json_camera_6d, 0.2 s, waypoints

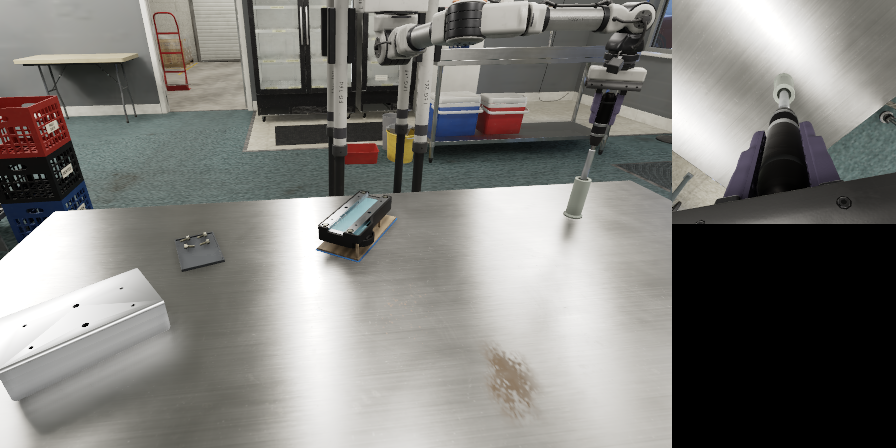R 664 -262 1011, 0 88 47, -91 -20 36, 31. Base. Camera 520, -1 -88 -47
{"arm": {"position": [0.664, -0.262, 1.011], "rotation": [-0.413, 0.426, -0.805, -0.911, -0.195, 0.365], "gripper": 0.031}, "base": [0.000, 0.000, 0.000]}

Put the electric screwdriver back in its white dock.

{"arm": {"position": [0.664, -0.243, 1.022], "rotation": [-0.413, 0.426, -0.805, -0.911, -0.193, 0.365], "gripper": 0.000}, "base": [0.000, 0.000, 0.000]}
